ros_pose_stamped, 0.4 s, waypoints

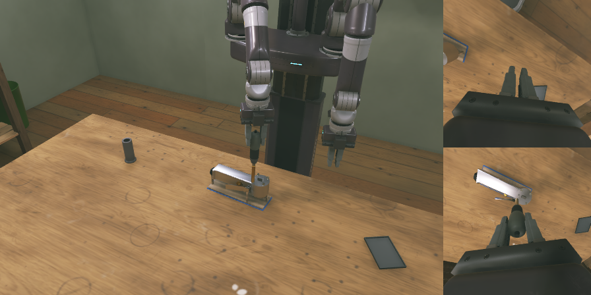R 474 64 256, 0 -1 -100, -53 85 -1, 34. L 353 290 172, 0 0 -100, -32 95 0, 13. Base. Camera 1332 421 861, -72 -40 -56, -48 88 -1
right_pose: {position: {x: 0.4738, y: 0.0642, z: 0.2563}, orientation: {x: -0.273, y: 0.962, z: -0.003, w: 0.000}}
right_gripper: {position: 0.0340}
left_pose: {position: {x: 0.3526, y: 0.2901, z: 0.1721}, orientation: {x: -0.164, y: 0.987, z: 0.001, w: 0.001}}
left_gripper: {position: 0.0125}
base: {forward: 0.0000, left: 0.0000, turn_left: 0.000}

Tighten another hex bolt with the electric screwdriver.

right_pose: {position: {x: 0.4615, y: 0.0802, z: 0.2742}, orientation: {x: -0.273, y: 0.962, z: -0.003, w: 0.002}}
right_gripper: {position: 0.0000}
left_pose: {position: {x: 0.3522, y: 0.2900, z: 0.1723}, orientation: {x: -0.164, y: 0.987, z: 0.002, w: 0.001}}
